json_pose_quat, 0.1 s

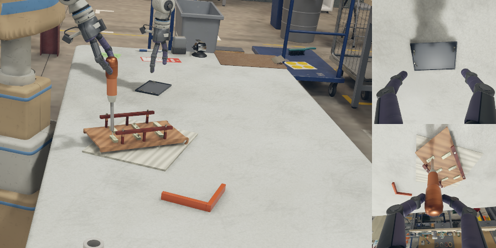R 426 -215 246, 50 10 -86, -14 99 3, 29, tips 0 -24 145, 0 22 146. L 390 384 98, 0 0 -100, 6 100 0, 114, tips 0 66 146, 0 -65 147. Base. Camera 1027 -1787 739, -21 91 -36, 96 26 9
{"right": {"position": [0.426, -0.215, 0.246], "rotation": [0.264, -0.063, 0.962, 0.035], "gripper": 0.029, "thumb": [0.000, -0.024, 0.145], "index": [0.000, 0.022, 0.146]}, "left": {"position": [0.390, 0.384, 0.098], "rotation": [0.001, 0.031, 1.000, -0.001], "gripper": 0.114, "thumb": [0.000, 0.066, 0.146], "index": [0.000, -0.065, 0.147]}, "base": [0.000, 0.000, 0.000]}

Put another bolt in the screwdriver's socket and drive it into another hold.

{"right": {"position": [0.425, -0.216, 0.246], "gripper": 0.014, "thumb": [0.000, 0.000, 0.135], "index": [0.000, -0.012, 0.130]}, "left": {"thumb": [0.000, 0.065, 0.146]}}
